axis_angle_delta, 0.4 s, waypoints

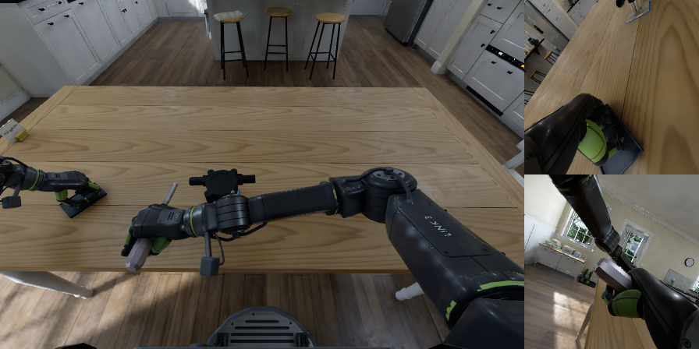R 260 262 149, -21 64 -74, 11 77 63, 0, tips 34 65 102, 20 39 67, 5 39 67, -10 33 62, -22 32 59. L 474 566 1, -3 4 -100, -63 78 5, 3, tips 18 -34 106, 18 -60 108, 7 -44 74, -10 -40 66, -21 -39 60. Base. Head 0 50. Camera 100 4 586, 64 0 -77, 0 -100 0

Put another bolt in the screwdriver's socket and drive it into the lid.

right position: 0.0 -0.1 0.1; rotation: -0.76 -0.65 0.01 0.3; thumb: -0.1 0.4 -0.3; index: 0.0 0.5 -1.0; middle: 0.1 0.7 -1.2; ring: 0.0 1.1 -0.8; little: 0.0 0.9 -0.8
left position: 0.0 0.1 -0.6; gripper: 0.3; thumb: 0.0 0.0 0.0; index: 0.0 0.0 0.0; middle: 0.0 0.0 -0.1; ring: 0.0 0.0 -0.1; little: 0.0 0.0 0.0
base: 0.0 0.0 0.0
